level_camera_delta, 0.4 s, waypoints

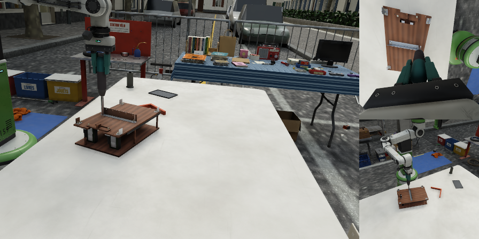R -273 247 1086, 0 100 0, -100 0 6, 32. Base. Camera 1266, 2 36 93, 100 -7 0

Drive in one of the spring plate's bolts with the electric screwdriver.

R500499500500497500468 B500500500
